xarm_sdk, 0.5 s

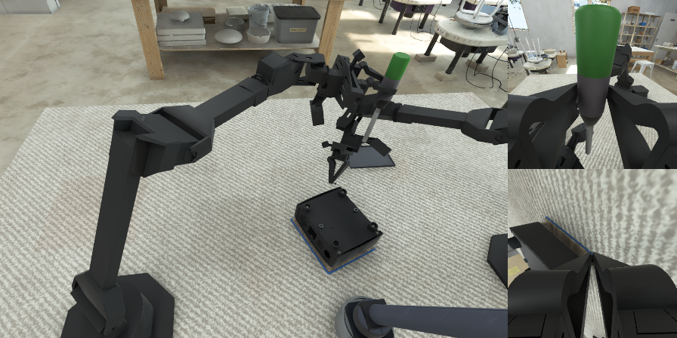R 355 -53 45, -53 31 -79, 56 -57 -60, 2. L 356 -97 328, -17 -97 -14, -98 17 0, 32. Camera -121 261 625, 67 -13 -73, -14 -99 5
right.set_servo_cartesian([355.4, -53.0, 45.0, -142.8, 7.8, 50.0])
right.set_gripper_position(23)
left.set_servo_cartesian([356.4, -96.6, 327.6, -179.8, -81.9, -100.3])
left.set_gripper_position(407)

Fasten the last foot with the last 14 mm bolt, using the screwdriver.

right.set_servo_cartesian([356.6, -55.5, 70.7, -131.4, 31.4, 33.2])
right.set_gripper_position(0)
left.set_servo_cartesian([357.4, -96.7, 325.9, -181.1, -81.8, -98.7])
left.set_gripper_position(354)
